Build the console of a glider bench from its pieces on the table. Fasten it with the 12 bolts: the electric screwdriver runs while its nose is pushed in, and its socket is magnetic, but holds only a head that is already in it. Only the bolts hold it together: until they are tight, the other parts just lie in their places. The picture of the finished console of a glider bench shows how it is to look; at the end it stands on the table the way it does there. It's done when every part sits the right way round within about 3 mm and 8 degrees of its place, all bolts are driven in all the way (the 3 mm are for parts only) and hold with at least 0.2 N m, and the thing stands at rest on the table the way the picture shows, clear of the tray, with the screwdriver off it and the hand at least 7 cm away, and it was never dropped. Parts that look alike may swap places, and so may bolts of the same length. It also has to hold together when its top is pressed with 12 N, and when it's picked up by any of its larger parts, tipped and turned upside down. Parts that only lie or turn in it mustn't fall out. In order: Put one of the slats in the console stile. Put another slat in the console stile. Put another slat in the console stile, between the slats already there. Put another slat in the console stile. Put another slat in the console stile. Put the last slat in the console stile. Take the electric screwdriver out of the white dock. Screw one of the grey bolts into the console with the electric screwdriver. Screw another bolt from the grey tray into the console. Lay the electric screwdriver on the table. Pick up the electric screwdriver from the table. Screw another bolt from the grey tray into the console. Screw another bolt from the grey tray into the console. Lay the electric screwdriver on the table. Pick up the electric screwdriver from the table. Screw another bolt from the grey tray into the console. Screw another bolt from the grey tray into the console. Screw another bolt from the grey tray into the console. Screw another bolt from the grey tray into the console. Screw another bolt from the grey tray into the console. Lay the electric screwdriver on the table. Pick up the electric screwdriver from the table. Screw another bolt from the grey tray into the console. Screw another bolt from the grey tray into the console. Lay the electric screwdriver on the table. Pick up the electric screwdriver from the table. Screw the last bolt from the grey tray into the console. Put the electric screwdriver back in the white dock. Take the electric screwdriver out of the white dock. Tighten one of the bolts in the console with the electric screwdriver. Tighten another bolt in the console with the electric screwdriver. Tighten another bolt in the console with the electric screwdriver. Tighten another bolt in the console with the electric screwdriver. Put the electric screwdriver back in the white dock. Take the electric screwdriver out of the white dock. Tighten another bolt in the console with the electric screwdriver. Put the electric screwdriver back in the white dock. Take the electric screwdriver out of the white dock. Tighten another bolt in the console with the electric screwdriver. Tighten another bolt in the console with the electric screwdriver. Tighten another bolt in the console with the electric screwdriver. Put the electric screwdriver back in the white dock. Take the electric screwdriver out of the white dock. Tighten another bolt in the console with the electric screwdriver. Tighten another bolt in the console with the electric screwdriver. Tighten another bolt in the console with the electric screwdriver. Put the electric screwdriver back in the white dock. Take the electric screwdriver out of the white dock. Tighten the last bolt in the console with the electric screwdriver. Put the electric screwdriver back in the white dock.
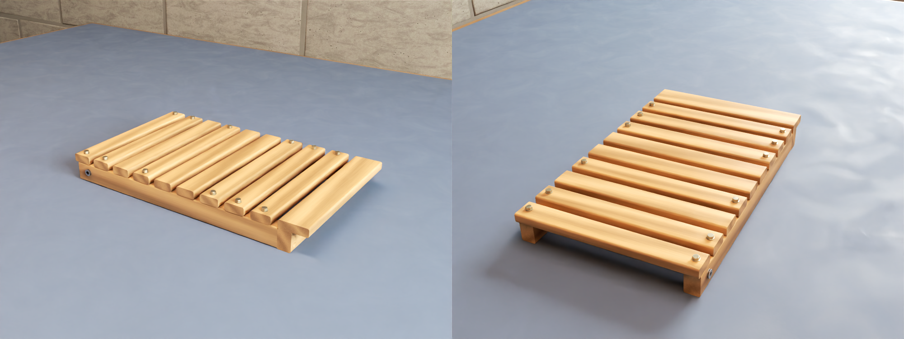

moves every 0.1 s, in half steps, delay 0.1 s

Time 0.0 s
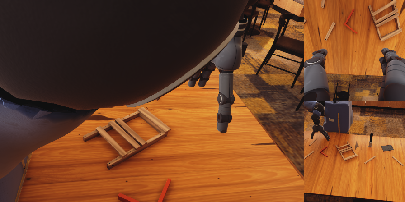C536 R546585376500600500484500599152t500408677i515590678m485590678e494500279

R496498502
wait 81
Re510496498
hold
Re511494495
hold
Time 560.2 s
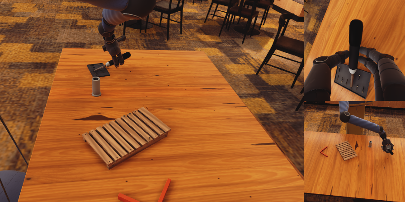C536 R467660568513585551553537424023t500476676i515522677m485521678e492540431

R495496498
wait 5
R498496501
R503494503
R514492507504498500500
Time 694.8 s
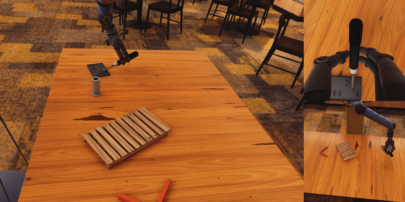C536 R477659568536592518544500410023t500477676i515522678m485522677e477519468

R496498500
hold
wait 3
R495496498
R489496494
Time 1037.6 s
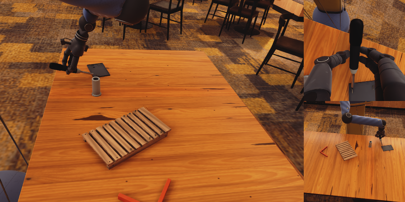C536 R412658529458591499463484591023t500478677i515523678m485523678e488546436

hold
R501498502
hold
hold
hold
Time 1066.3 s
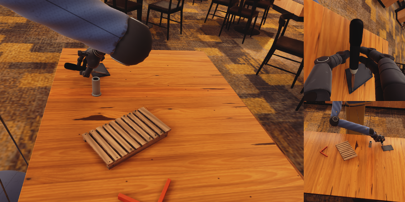C536 R426661535445574539484444582023t500478677i515523678m485523678e491560400

hold
hold
hold
hold
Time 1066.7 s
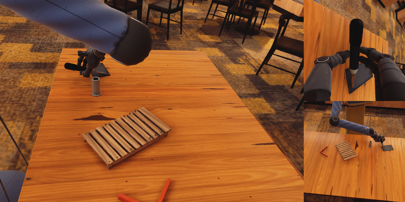C536 R426661535445574539484444582023t500478677i515523678m485523678e491560400

hold
hold
hold
R501496502
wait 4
R498498501
R495496498
R490494496497500499500
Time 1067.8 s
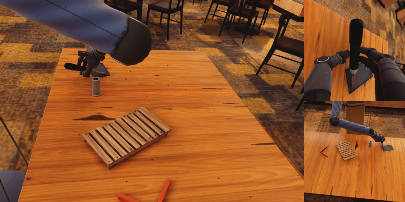C536 R426661535445574539484445582023t500478677i515523678m485523678e491561400

R484492494489494494500
R481490495480490489500
R480490500475488487500e505456583
R483490501475488487500
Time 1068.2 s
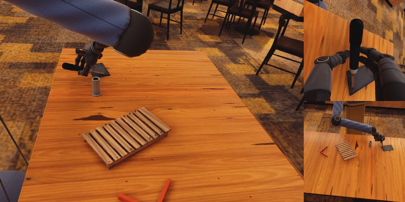C536 R423660534448581527476456587023t500478677i515523678m485523678e492555411

R487490499475488487500
R487490499472488486500
R487490501472486486500
R490492502472486486500
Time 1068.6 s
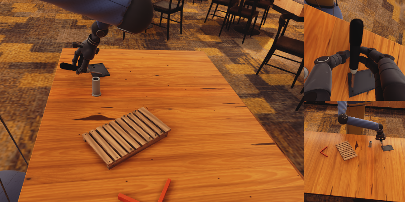C536 R421659533454588509466473590023t500478677i515523678m485523678e491549425

R490492502472488486500e471458601
R493490503475488487500
R494492502485492491500
hold
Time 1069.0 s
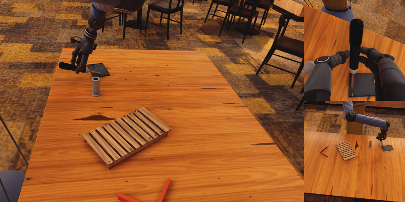C536 R420658533462592489457493590023t500478677i515523678m485523678e486541445

hold
hold
hold
hold
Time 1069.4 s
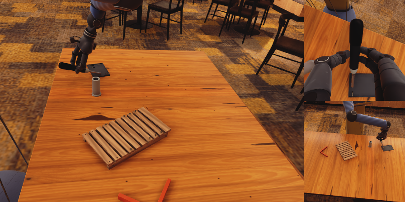C536 R420658533463592488457494590023t500478677i515523678m485523678e485540448

hold
hold
hold
hold
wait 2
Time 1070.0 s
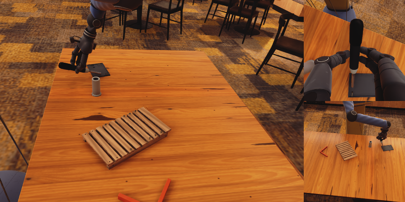C536 R420658533463592488457494590023t500478677i515523678m485523678e485540448

hold
hold
hold
hold
R498496501
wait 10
R502494504
R511492511499502498500
R518494516
R519502514
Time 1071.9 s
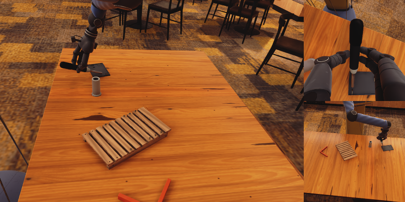C536 R422658534464592488457494590023t500478677i515523678m485523678e484539448

R515506509
R506502504
hold
hold
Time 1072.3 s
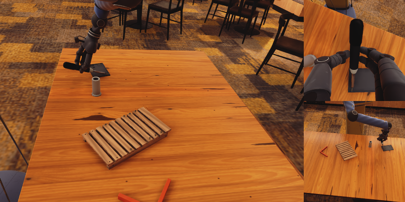C536 R425659536464592488457495590023t500478677i515523678m485523678e484539450

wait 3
R501498502
R503500503
R503500503
R501502502
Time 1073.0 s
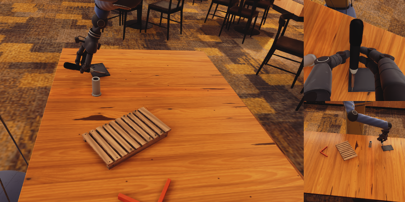C536 R426660536464592488457495590023t500478677i515523678m485523678e484539450

R501502502
hold
R501496502
hold
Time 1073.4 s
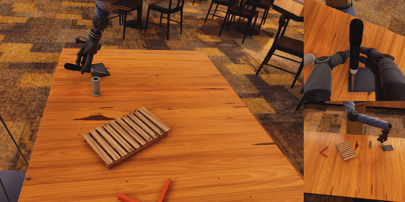C536 R426660537464592488457495590023t500478677i515523678m485523678e483540450

hold
hold
hold
hold
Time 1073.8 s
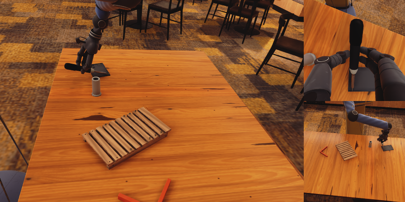C536 R426660537464592488457495590023t500478677i515523678m485523677e483540450

hold
hold
hold
hold
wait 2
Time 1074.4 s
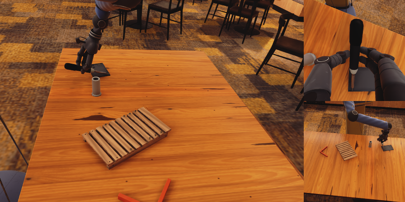C536 R426660537464593488457495590023t500478677i515523678m485523677e483540450

hold
hold
hold
R501496502
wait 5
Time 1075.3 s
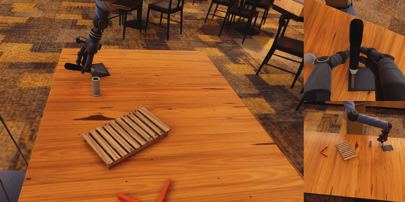C536 R426660537464592488457495590023t500478677i515523678m485523677e483539450

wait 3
R497496499
R492496497
R480492493496498500500e495484519
R469490489490496498500e488462542
R470488491487494495500e480456554
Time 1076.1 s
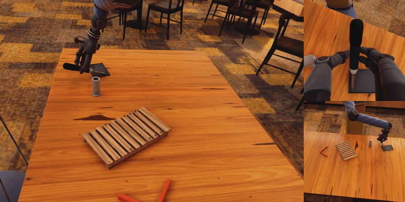C536 R423660535465592485456498590023t500478677i515523678m485523678e483536454

R478488494486494493500e476462556
R488492498491496495500
R496494500
hold
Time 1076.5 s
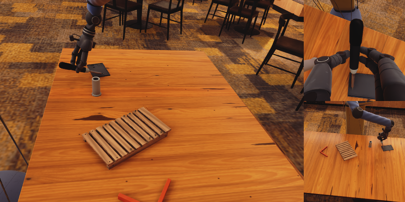C536 R420659534468592478454505588023t500478677i515523678m485523678e480531461

R499496498
hold
hold
hold
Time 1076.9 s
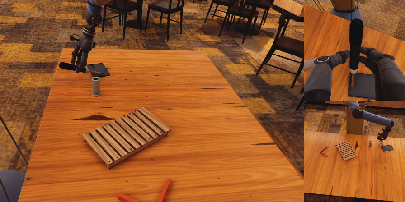C536 R420659534468592478453505588023t500478677i515523678m485523678e480531461

hold
hold
hold
hold
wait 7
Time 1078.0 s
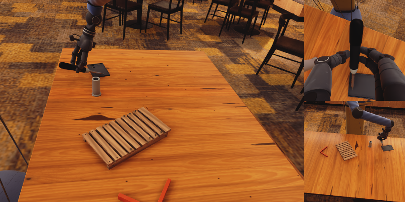C536 R420659534468592478453505588023t500478677i515523678m485523678e480531461

hold
hold
hold
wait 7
R498480501
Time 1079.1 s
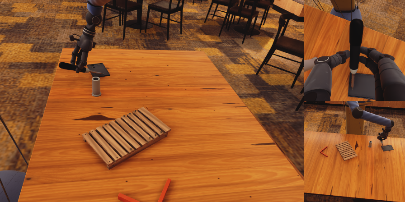C536 R420659534468592478453505588023t500478677i515523678m485523678e480531461

R497460499e505472502
R501432493500504500500e517434495
R505410485503506501500e531418476
R511400476506510504500
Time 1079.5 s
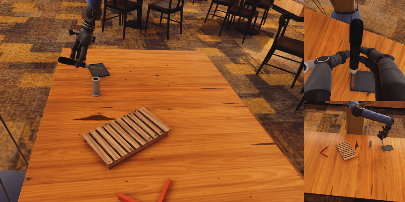C536 R421648533468592479455505589023t500478677i515523678m485523678e482523460

R514402466507512506500e550452424
R517422458508514508500
R519448453508518509500
R520470450509520511500
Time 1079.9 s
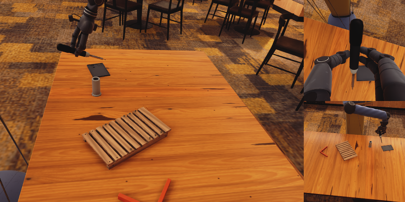C536 R425629524462592490466496594023t500478677i515523678m485523678e495512438

R520482450509518511500
R521486452509518511500e529534385
R521488452509518511500
R520490450509518511500
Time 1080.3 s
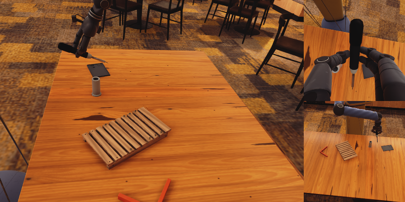C536 R429626514455589501478488597023t500478677i515523678m485523678e501516419

R520490450507518512500
R523488451507518512500
R522488449508518514500
R522486449508518514500e502514386
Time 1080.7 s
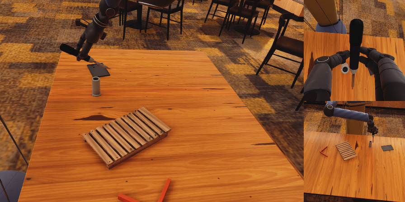C536 R434625504449585513493480598023t500478677i515523678m485523678e504521394

R523486451508516514500
R521484452508516514500
R521484452506516515500
R520484450507516517500
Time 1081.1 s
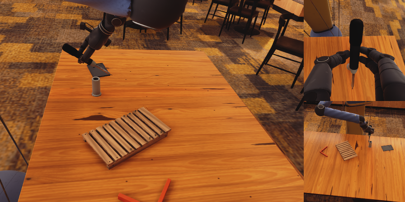C536 R440621492442577527510474596023t500478677i515523678m485523678e503525365

R520484450507516517500e479506400
R523484451507516517500
R521484452507514517500
R520484450505514517500
